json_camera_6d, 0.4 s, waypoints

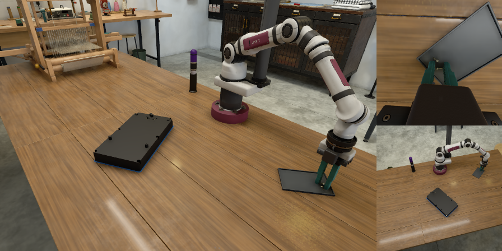R 411 174 733, -1 85 52, -61 -42 67, 16. Camera 538, 1 -86 -52
{"arm": {"position": [0.411, 0.174, 0.733], "rotation": [-0.790, 0.310, -0.530, -0.613, -0.417, 0.671], "gripper": 0.016}}

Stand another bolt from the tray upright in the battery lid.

{"arm": {"position": [0.411, 0.175, 0.734], "rotation": [-0.790, 0.309, -0.530, -0.613, -0.416, 0.671], "gripper": 0.013}}
